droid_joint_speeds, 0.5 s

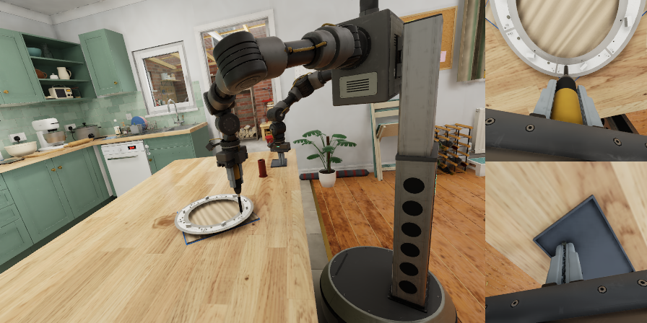R joints 77 1 -121 66 -59 -1 -117, 536 -84 16, 1 -5 -100, 100 10 0, 2. L joints 80 79 -100 114 -72 -10 -56, 358 509 147, 0 1 -100, 0 -100 -1, 30. Torso joints 804. Base. Camera -186 1061 440, 65 -71 -28, -76 -63 -15

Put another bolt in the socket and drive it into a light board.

[0.03, 0.03, 0.02, 0.08, 0.00, -0.03, 0.03, 1.00, 0.01, 0.01, 0.01, 0.02, -0.02, 0.00, 0.02, 0.99, 0.000, 0.000, 0.000, 0.000]
